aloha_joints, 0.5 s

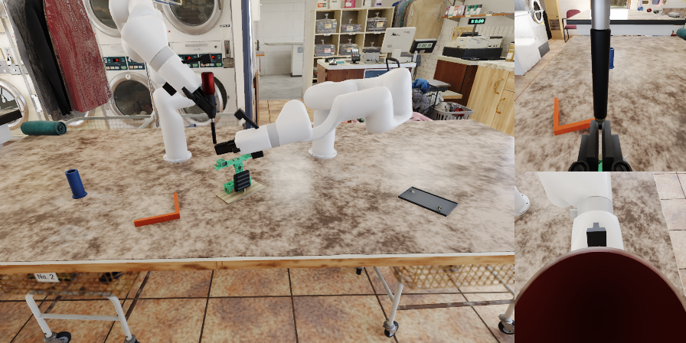R joints 34 -24 -17 133 38 60 93, 419 -104 327, 2 66 -75, 100 -4 0, 29. L joints -48 79 85 144 12 -6 -99, 419 -66 184, 2 -97 -23, -100 -2 0, 3. Camera 1271 55 525, -89 -2 -45, 0 100 -3
[-0.844, 1.375, 1.477, 2.512, 0.213, -0.099, -1.721, 0.03, 0.589, -0.415, -0.291, 2.325, 0.655, 1.046, 1.627, 0.33]

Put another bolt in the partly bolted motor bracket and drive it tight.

[-0.843, 1.373, 1.481, 2.509, 0.213, -0.096, -1.718, 0.00, 0.589, -0.416, -0.291, 2.325, 0.655, 1.047, 1.627, 0.00]
